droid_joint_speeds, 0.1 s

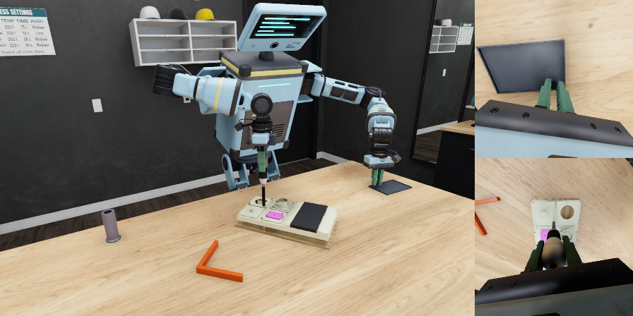R joints 128 52 -117 115 -85 74 12, 440 -254 969, 0 0 -100, -74 68 0, 34. L joints 88 52 -96 95 -106 69 26, 470 303 787, 0 0 -100, -37 -93 0, 12. Torso joints 462. Base. Camera 1203 -731 1294, -85 42 -31, 46 89 -5

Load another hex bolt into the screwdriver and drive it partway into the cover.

[0.00, -0.01, 0.00, -0.01, 0.00, 0.00, 0.00, 1.00, -0.02, -0.01, 0.00, -0.02, -0.01, -0.02, 0.00, 0.88, 0.000, 0.000, 0.000, 0.00]
